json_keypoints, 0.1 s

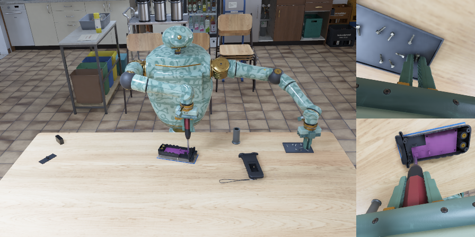R 412 58 174, -3 1 -100, -20 -98 0, 30. L 347 706 15, 0 0 -100, -13 99 0, 10. Base. Camera 1936 129 1078, -87 -7 -48, -6 100 -4
{"right": {"points": [415.3, 57.0, 293.5, 417.0, 81.9, 173.5, 406.9, 33.4, 173.5]}, "left": {"points": [346.8, 705.6, 135.0, 344.9, 720.9, 15.1, 348.9, 691.2, 15.0]}, "base": [0.0, 0.0, 0.000]}

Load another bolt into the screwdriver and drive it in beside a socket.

{"right": {"points": [415.1, 57.2, 294.3, 413.8, 67.7, 174.3, 409.7, 48.1, 174.3]}, "left": {"points": [347.2, 705.8, 133.4, 346.0, 716.2, 13.4, 348.6, 696.3, 13.4]}, "base": [0.1, -0.1, 0.000]}
